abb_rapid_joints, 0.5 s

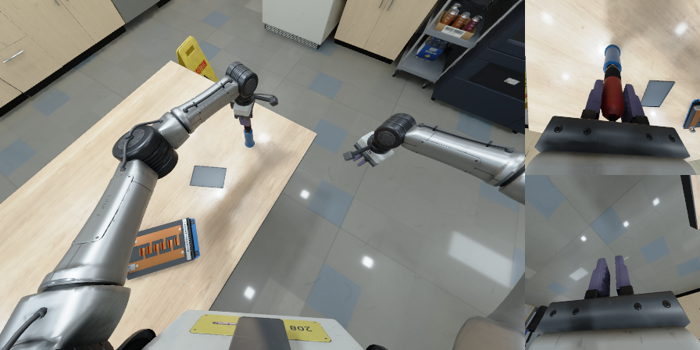R joints 91 55 -113 98 87 -67 -81, 518 -340 159, 0 0 -100, 83 56 0, 13. L joints 73 12 -75 56 69 -90 -57, 660 89 181, 0 1 -100, -99 16 0, 30. Torso joints 370. Base. Camera 216 3 733, 36 2 -93, 5 -100 0
T_ROB_R: MoveAbsJ [90.8,54.7,-113.4,97.6,87.5,-67.3,-81.0], vmax, fine, tool0;
T_ROB_R: g_MoveTo 12.8;
T_ROB_L: MoveAbsJ [72.7,12.1,-74.6,56.4,69.0,-90.4,-57.4], vmax, fine, tool0;
T_ROB_L: g_MoveTo 29.6;
Set_torso [370.0];
Set_base [0.0,0.0,0.0];

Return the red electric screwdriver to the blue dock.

T_ROB_L: MoveAbsJ [72.6,12.0,-74.6,56.1,68.9,-90.1,-57.6], vmax, fine, tool0;
T_ROB_L: g_MoveTo 0.0;
